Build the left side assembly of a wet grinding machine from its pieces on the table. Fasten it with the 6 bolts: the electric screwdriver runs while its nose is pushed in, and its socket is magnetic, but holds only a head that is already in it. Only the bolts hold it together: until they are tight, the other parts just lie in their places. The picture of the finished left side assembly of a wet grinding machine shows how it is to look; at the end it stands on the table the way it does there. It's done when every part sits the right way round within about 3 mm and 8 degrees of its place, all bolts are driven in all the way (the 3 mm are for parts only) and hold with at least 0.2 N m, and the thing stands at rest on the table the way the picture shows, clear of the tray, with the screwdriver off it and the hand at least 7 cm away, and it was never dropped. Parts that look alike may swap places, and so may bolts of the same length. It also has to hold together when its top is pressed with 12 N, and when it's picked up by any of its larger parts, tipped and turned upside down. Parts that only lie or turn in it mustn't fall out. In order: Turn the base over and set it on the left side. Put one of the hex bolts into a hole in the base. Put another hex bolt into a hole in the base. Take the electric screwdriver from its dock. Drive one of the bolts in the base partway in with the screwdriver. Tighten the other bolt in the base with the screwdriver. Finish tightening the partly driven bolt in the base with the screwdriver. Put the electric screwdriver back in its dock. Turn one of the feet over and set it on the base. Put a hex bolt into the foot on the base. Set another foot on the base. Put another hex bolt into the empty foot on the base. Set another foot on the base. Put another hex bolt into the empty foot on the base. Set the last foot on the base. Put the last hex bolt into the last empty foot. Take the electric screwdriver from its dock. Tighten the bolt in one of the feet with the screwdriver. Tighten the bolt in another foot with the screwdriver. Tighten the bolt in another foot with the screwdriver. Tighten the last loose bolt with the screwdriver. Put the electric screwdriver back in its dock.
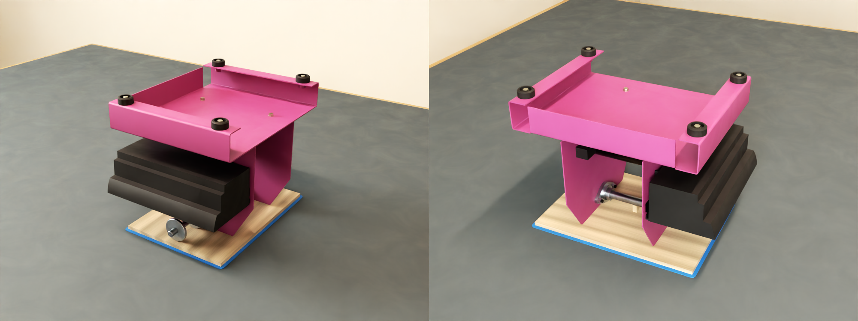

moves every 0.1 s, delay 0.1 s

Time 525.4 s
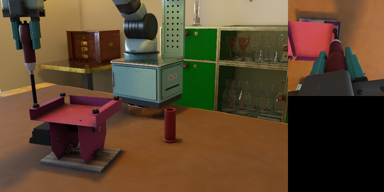C516 R423521452500600501400500508036e463449521

hold
R499503500
hold
hold
hold
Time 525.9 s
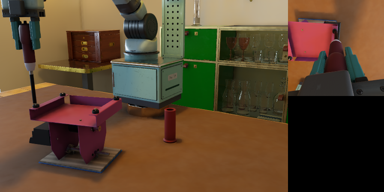C516 R422522452499600501400499508036e463449521

hold
hold
hold
hold
hold
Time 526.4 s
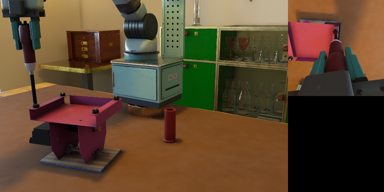C516 R423522451500600500400500508036e463449521

hold
R500504499
hold
hold
hold
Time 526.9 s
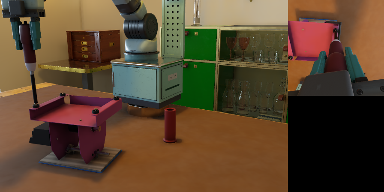C516 R423522452500600501400500508036e463449521

hold
hold
hold
hold
hold
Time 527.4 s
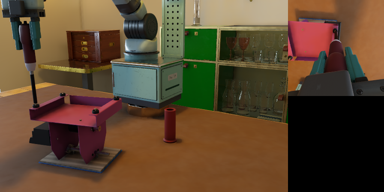C516 R423522452500600501400500508036e463449521

hold
hold
hold
hold
hold
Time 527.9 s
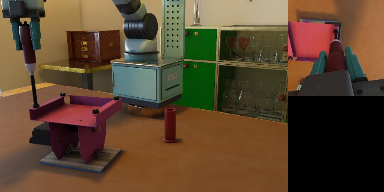C516 R423522452500600500400500508036e463449521

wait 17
R499502500
R499500500
R499498500
R499497500
R499496500
hold
